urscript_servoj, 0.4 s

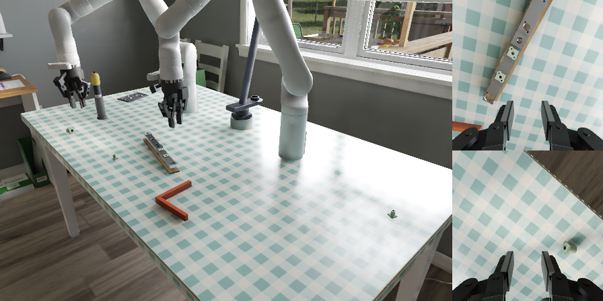R joints 18 38 34 86 -27 63 61, 579 -329 920, 1 6 -100, 62 -79 -4, 34. L joints 41 25 4 105 -2 50 37, 385 71 912, -1 1 -100, -96 -29 0, 34. Camera 980 1032 1339, -59 -68 -44, -76 65 -1
servoj([0.3158, 0.6706, 0.5970, 1.4993, -0.4727, 1.1074, 1.0635]) # right
rq_move(154) # right
servoj([0.7219, 0.4431, 0.0739, 1.8386, -0.0415, 0.8729, 0.6434]) # left
rq_move(154) # left

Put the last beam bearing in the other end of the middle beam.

servoj([0.2124, 0.6940, 0.5303, 1.4596, -0.4211, 1.0982, 1.3892]) # right
rq_move(153) # right
